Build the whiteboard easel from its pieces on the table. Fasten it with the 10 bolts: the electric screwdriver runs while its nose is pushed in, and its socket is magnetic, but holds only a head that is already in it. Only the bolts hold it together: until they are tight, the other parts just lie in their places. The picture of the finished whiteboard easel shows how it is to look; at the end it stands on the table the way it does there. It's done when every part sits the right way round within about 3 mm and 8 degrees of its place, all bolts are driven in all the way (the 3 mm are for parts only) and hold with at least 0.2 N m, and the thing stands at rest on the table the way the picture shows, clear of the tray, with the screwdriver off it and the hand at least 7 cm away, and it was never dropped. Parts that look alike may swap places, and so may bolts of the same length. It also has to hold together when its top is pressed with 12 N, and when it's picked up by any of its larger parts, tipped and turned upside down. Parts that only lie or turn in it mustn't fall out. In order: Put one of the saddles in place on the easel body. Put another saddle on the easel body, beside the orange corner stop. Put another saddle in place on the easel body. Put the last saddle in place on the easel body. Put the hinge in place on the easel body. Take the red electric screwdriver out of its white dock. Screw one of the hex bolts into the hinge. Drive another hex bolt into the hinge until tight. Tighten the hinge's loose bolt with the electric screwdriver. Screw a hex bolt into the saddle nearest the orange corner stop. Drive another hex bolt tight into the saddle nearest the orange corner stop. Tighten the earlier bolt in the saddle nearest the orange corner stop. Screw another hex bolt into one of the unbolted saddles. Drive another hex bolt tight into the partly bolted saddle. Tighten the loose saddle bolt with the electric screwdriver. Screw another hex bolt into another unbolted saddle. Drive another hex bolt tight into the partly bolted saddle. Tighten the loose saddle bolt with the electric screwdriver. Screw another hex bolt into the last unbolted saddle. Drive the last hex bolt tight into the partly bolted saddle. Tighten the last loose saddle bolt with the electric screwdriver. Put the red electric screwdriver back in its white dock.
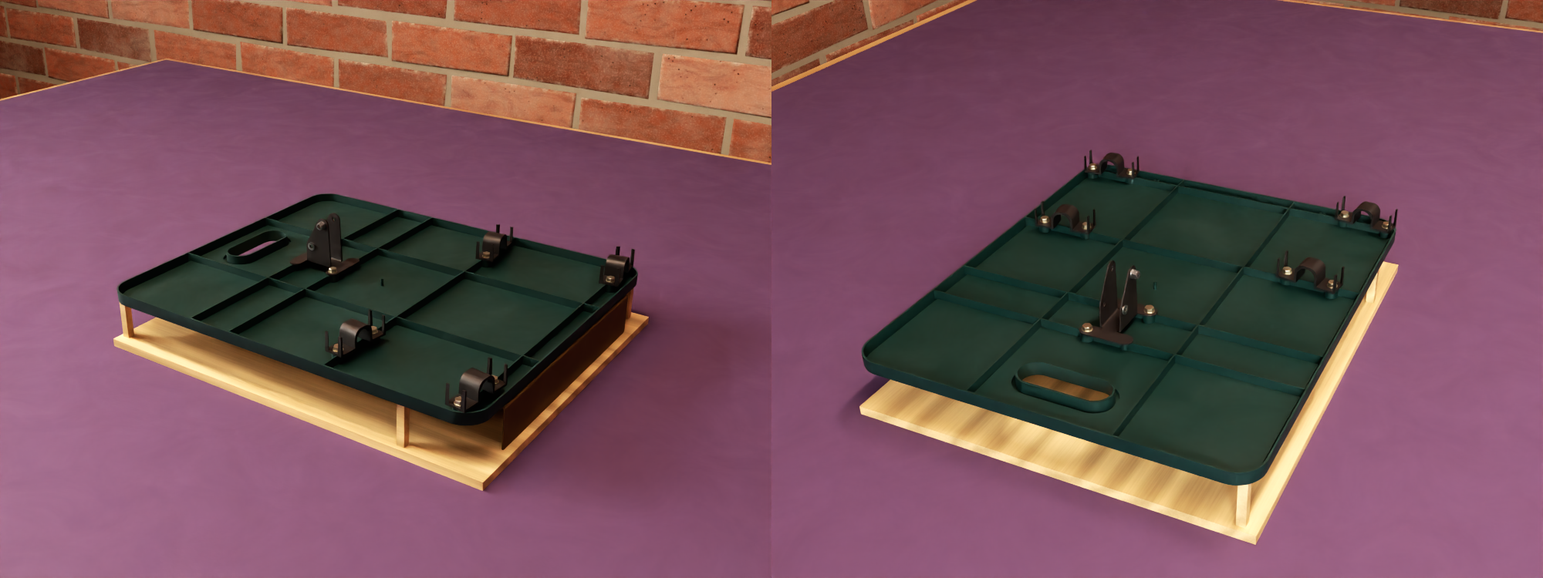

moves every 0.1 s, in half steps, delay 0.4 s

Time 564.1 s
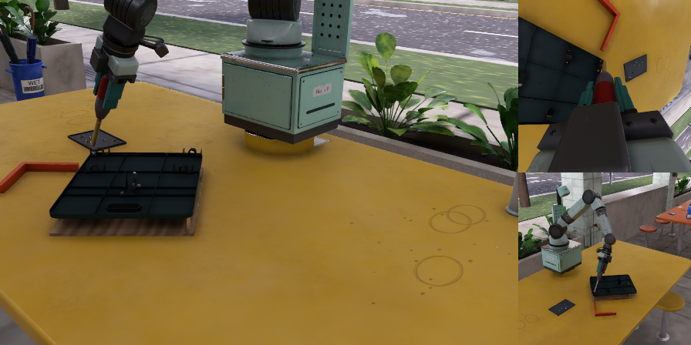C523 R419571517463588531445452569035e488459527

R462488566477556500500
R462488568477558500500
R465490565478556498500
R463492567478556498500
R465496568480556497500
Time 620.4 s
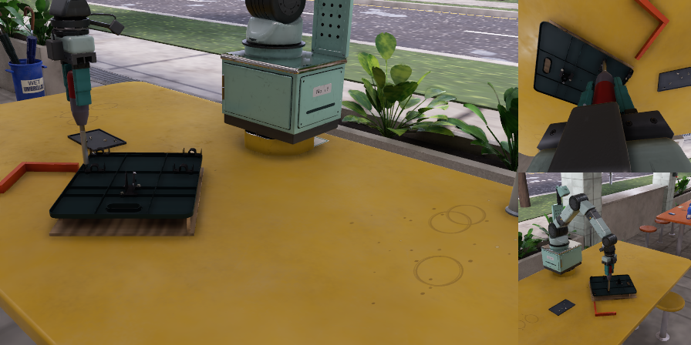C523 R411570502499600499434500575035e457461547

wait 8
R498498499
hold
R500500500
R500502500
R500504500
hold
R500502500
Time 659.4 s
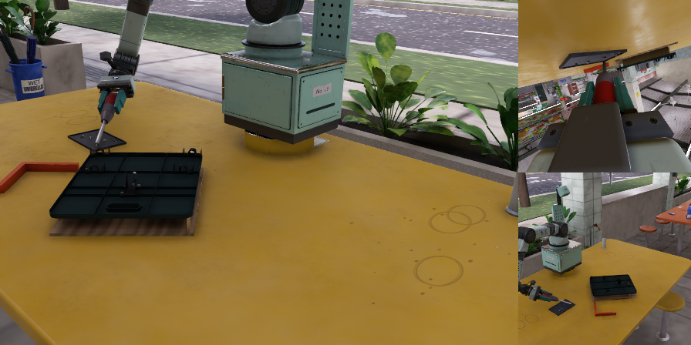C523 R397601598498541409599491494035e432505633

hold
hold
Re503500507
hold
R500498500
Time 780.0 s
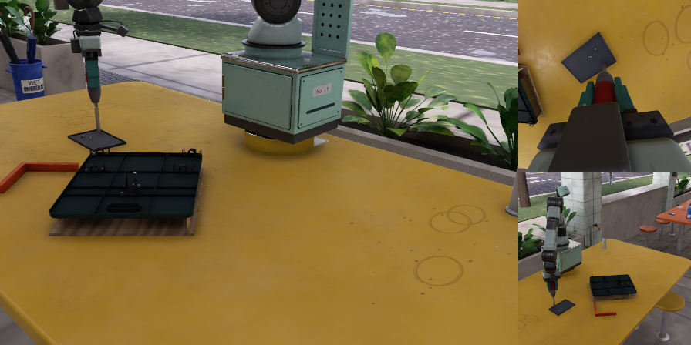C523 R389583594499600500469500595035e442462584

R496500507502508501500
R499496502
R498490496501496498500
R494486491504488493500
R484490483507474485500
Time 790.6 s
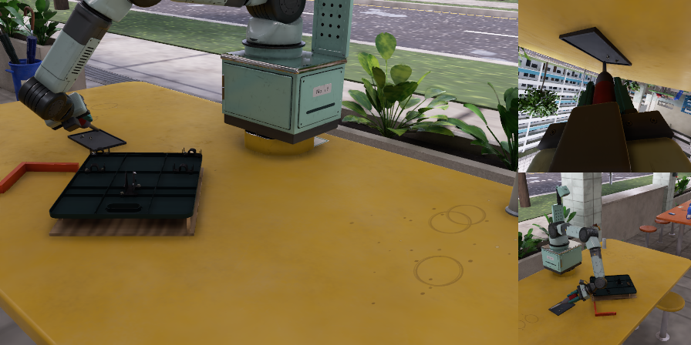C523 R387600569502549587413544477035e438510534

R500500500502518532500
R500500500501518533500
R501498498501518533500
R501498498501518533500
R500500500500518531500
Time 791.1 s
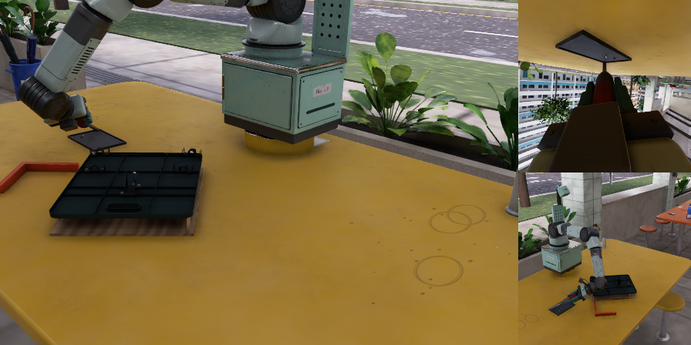C523 R387600569502549587402520491035e440511532

R500500500502518532500
R500500500501518533500
R500498500499518532500
R500498500500518531500
R500500500502518532500
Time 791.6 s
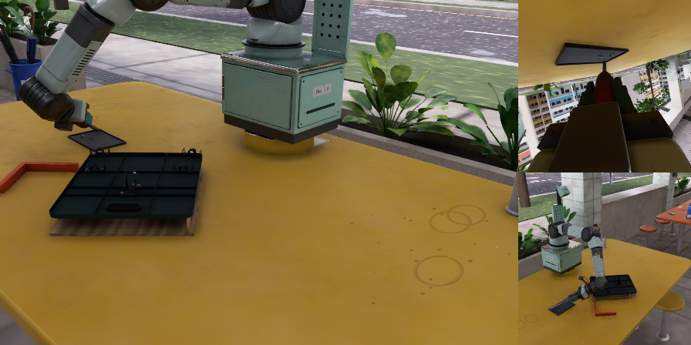C523 R387600569502549587401490508035e442512529

R500500500502518532500
R501502498502508515500
R499506497507494493500
R500508496509488477500
R498508496510486473500
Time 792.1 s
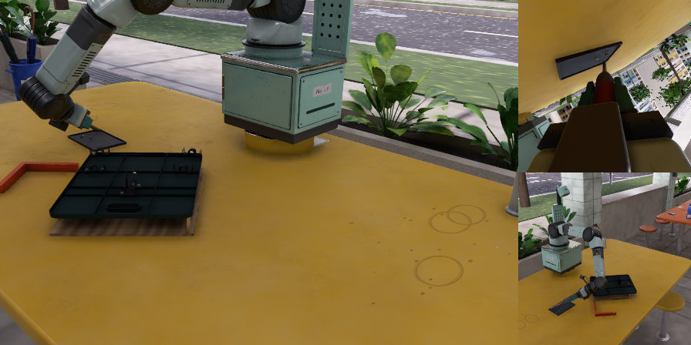C523 R387600569501549587411461524035e443514527

R498508496508486472500
R499510497508486472500
R501506498506486471500
R500502500502488473500
R498498499500492481500
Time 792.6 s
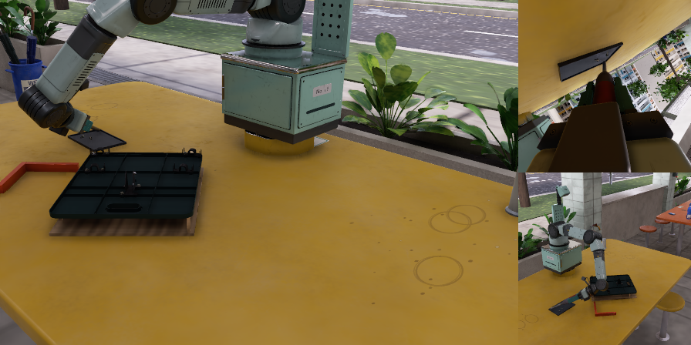C523 R387602568501543590406470516035e443519527

R499498497501496491500
R501496491
R501494487
R499492483499500502500
R499490483497500501500
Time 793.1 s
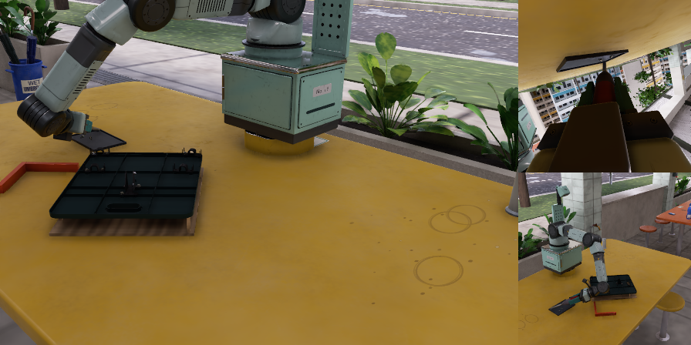C523 R387603567502540592401491506035e442521528

R499490483496500500500
R499490483496500500500
R499494486
R500498488
hold
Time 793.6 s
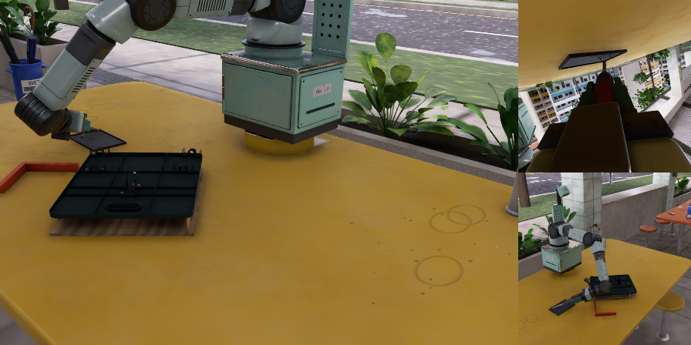C523 R387602564501541591401491506035e442520527

hold
R500498500
hold
Re493494507
hold
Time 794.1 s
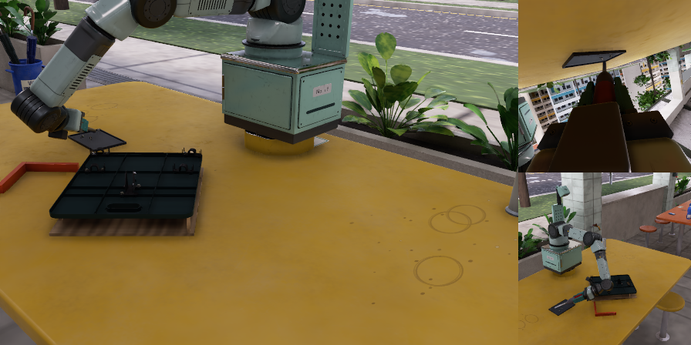C523 R387601561501543590401491506035e443520527

R500498500
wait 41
R500498500501498498500
R503498499499496494500
R504498500497492489500
R508496503497486482500
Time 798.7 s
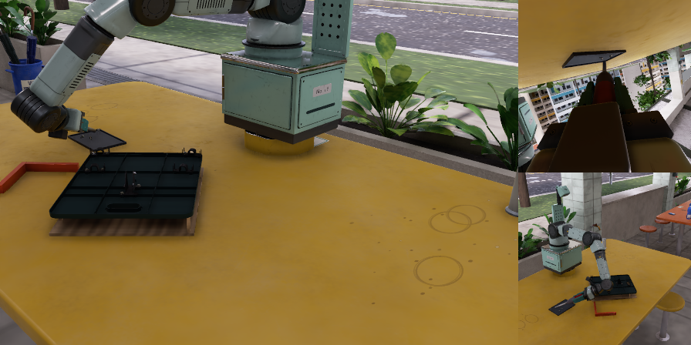C523 R387601561501543590401491506035e442519528

R512494503497480475500
R514492504498472466500
R513492506497470463500
R513494506497474467500
R510496504499480476500
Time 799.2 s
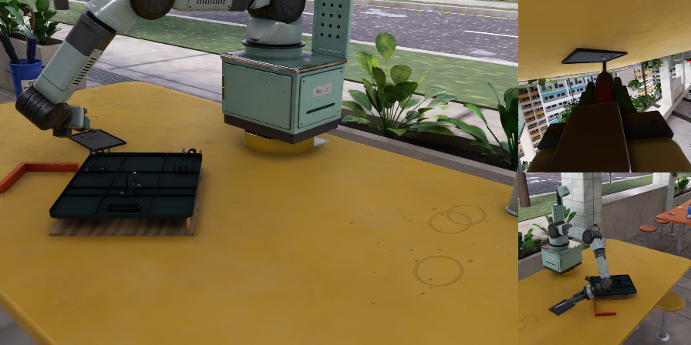C523 R389600561498545589400505495035e443514528

R506496501502486482500
R506496501501490487500
R503498502501494491500
R503498502500496496500
R502498501500496496500
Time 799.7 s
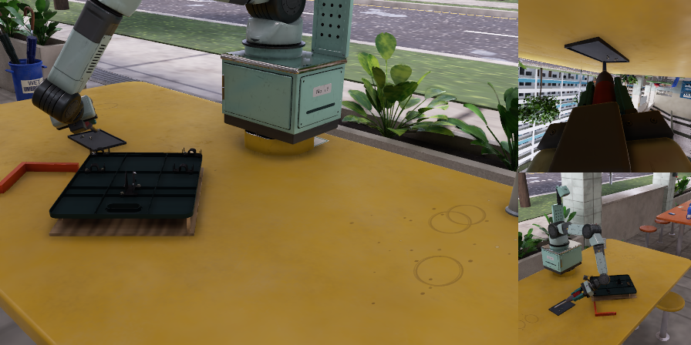C523 R392599563491548587408530474035e444506528

hold
R502498501501498498500
hold
hold
R500498500500500500500
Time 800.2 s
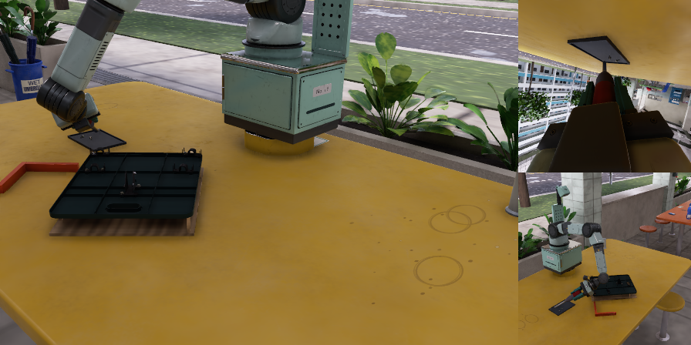C523 R392599563490549587412536469035e444504528

hold
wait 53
R501498506
R500500512
R499502516
R497502517
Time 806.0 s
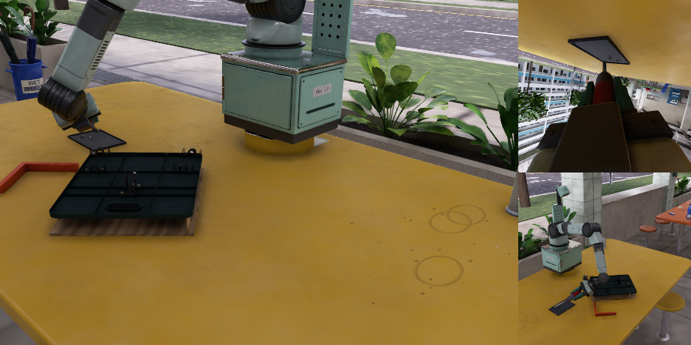C523 R393599563489549586412536469035e444504528

R498504515
R500504512
R500504507
R499502506
R499500506
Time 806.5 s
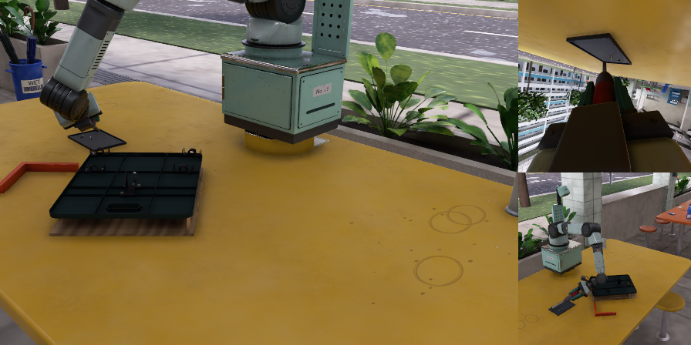C523 R392599567489549586412536469035e443504529

R499498506
hold
hold
R500500500
R499500502501498498500
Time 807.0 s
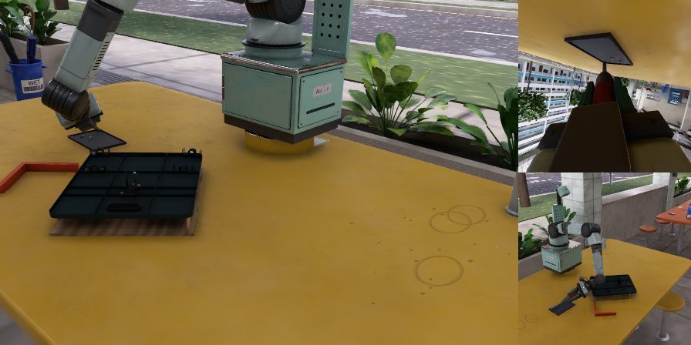C523 R392600569489549586412536469035e443504530

R499498502502492485500
R499498502502484473500
R499498502505482470500
R498500499506482468500
R498500499506482468500
R499498502503480469500
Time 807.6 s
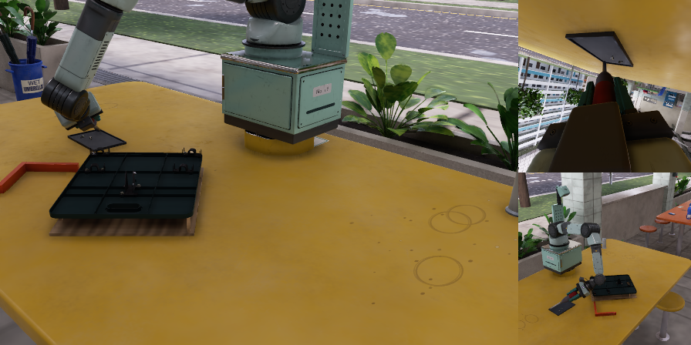C523 R392600569490549586418545464035e442503531

R499498502503480469500
R499500502504484474500
R500500500502498497500
R500500500499510521500
R500500500496516533500
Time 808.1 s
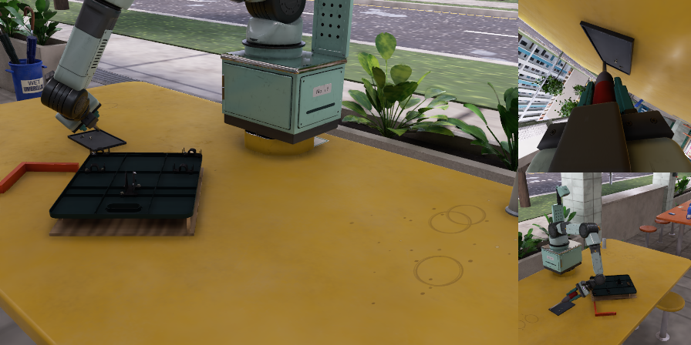C523 R392600569490550586442568454035e440503534

R500500500496518533500
R500498500496518533500
R502500501496518533500
R502500501496520533500
R500500500497520531500
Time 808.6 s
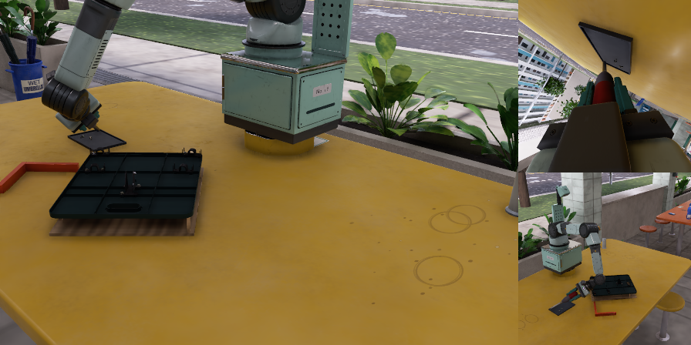C523 R392600569489549586432560457035e440503533

R500498500497518531500
R502498501496518533500
R502498501496518533500
R500500500497518531500
R500500500497518531500
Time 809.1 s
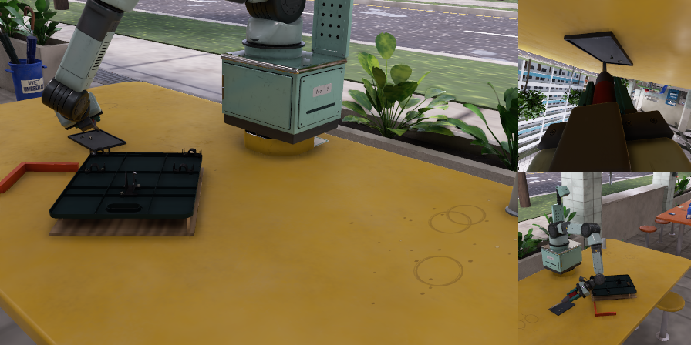C523 R392600569489549586410532471035e443504529

R500498500497518531500
R500498500496518533500
R500500500498516527500
R499504497503504507500
R498506496509492485500
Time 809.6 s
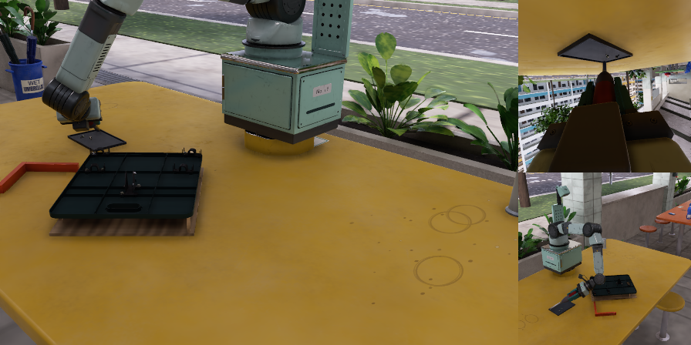C523 R392600569489549586401502486035e445505527

R499508497513486475500
R499510497514486473500
R500508496514486473500
R500506496511488474500
R501504498507488474500
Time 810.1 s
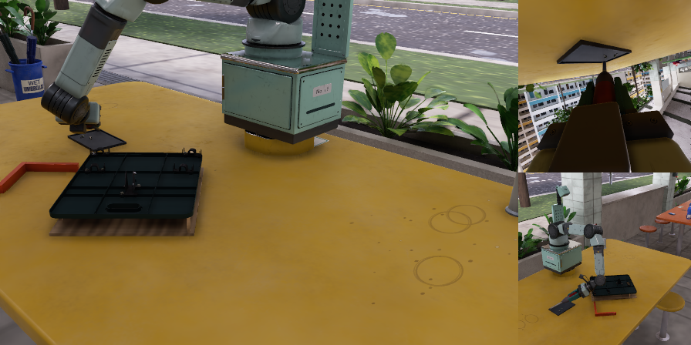C523 R392602569489545589401502487035e445509525

R501500498506488475500
R499498497
R500496493500498496500
R502494489
R503492488
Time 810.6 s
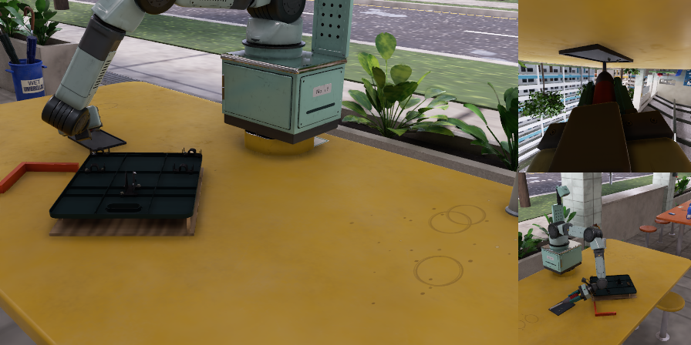C523 R392603568489540591407527477035e444513526

R502492485498500499500
R502490482
R503490480496500500500
R503492483
R501496487
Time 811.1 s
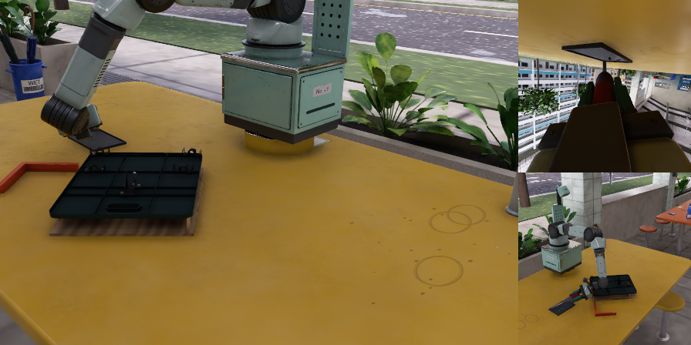C523 R392602565489541591407529476035e445512526

R501498491500500500500
hold
hold
hold
hold
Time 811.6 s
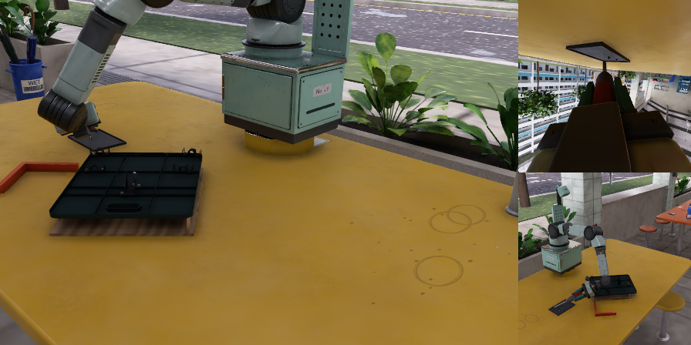C523 R393601561489543590408529475035e445510525

hold
hold
hold
hold
hold
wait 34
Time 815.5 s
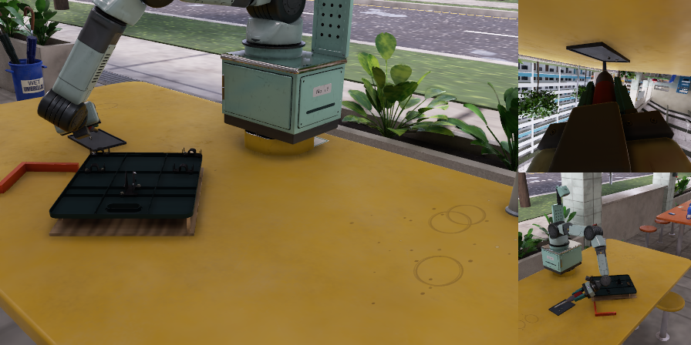C523 R393601561489543590408529475035e445510525

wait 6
R502494497
R503488492
R507476488499500502500
R517464484497502501500
R527444479491504504500
R538424472484508507500
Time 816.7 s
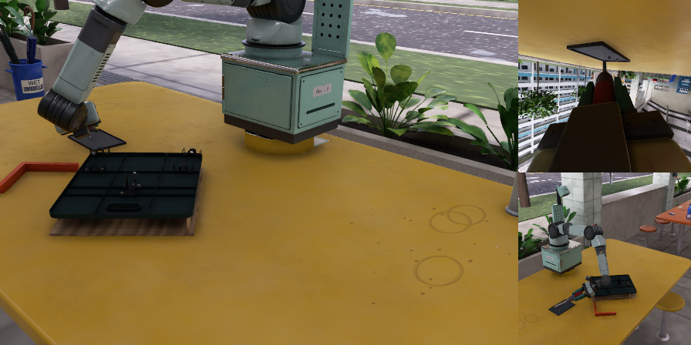C523 R393600561489543590408529475035e446509525

R546414472475514510500
R546418475469518512500
R550426477466520514500
R554436474466522514500
R557444472467522512500
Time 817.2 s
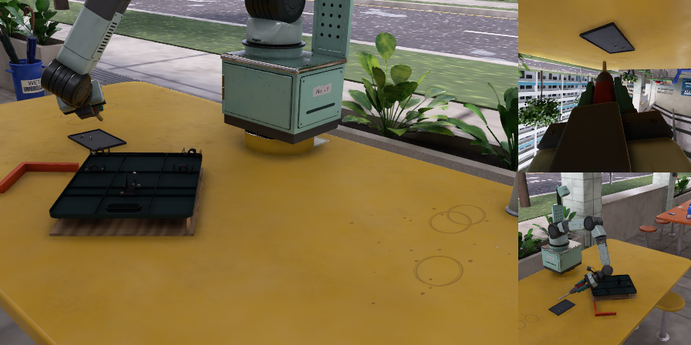C523 R401584555491553584405521477035e453489526

R560452471467522512500
R561458474467524512500
R561464477468526511500
R563472478470526510500
R565476479470526510500
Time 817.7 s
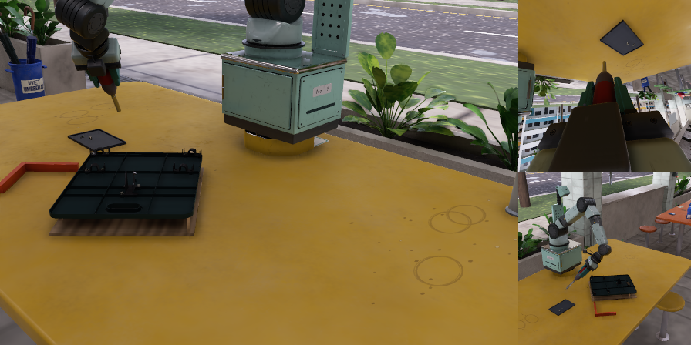C523 R416568548497577564400503492035e465462538

R563482478469528509500
R563484478469528509500
R565488479471528508500
R566492480471530508500
R565496482471532505500
